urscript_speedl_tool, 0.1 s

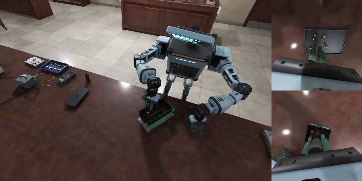R 102 793 601, -10 98 -18, -88 0 48, 29. L 468 972 560, 0 100 0, 100 0 10, 7. Base. Camera 1009, 1 72 70, 100 -1 0

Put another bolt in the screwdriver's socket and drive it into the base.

speedl(in_tool([0.000, 0.000, 0.000, 0.00, 0.00, 0.00]), a=5) # right
rq_move(211) # right
speedl(in_tool([0.000, -0.003, 0.026, 0.00, 0.00, -0.03]), a=5) # left
rq_move(235) # left
set_base([0.000, 0.000, 0.00])
